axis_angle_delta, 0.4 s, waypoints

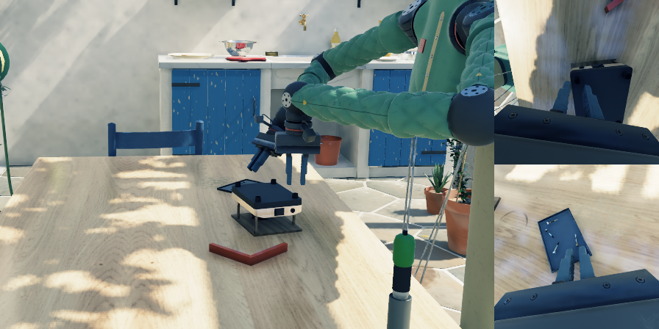R 633 -200 51, 60 37 -71, 52 -85 0, 11. L 593 280 135, 1 0 -100, 99 -10 1, 24. Camera 951 1983 593, -13 -96 -24, -99 13 2

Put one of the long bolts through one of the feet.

right position: 3.0 1.8 -3.3; rotation: 0.00 0.12 -0.99 0.5
left position: 0.0 0.0 0.0
